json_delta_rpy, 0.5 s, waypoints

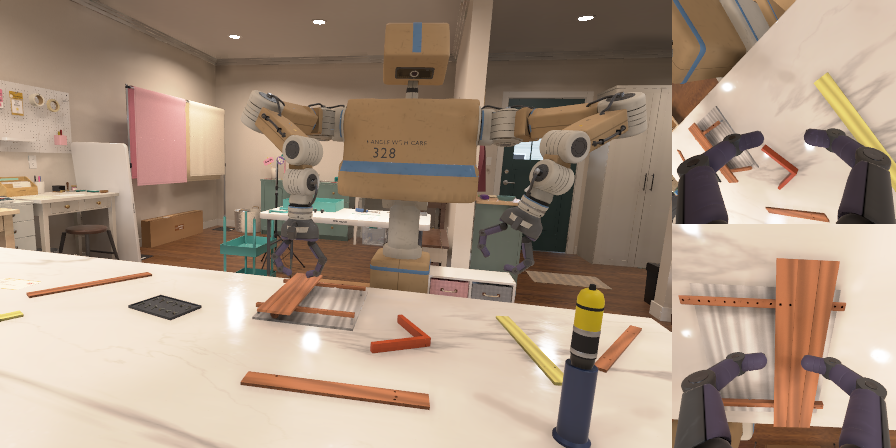R 405 -218 90, 0 0 -100, 5 -100 0, 35, tips 0 -26 130, 0 26 130. L 306 245 145, -14 -40 -91, 44 79 -42, 41, tips 0 29 130, 0 -29 130. Base. Camera 1321 96 378, -96 -23 -16, -24 97 4

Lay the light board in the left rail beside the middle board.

{"right": {"position": {"x": 0.2, "y": -0.5, "z": -0.1}, "thumb": {"thumb_x": 0.0, "thumb_y": 0.1, "thumb_z": -0.1}, "index": {"index_x": 0.0, "index_y": 0.8, "index_z": -0.1}}, "left": {"position": {"x": -1.8, "y": 24.8, "z": -29.6}, "rotation": {"roll": 20.8, "pitch": -4.7, "yaw": 31.1}, "thumb": {"thumb_x": 0.0, "thumb_y": -0.6, "thumb_z": -0.1}, "index": {"index_x": 0.0, "index_y": 0.5, "index_z": -0.1}}, "base": {"forward": 0.2, "left": 0.2, "turn_left": 0.0}}
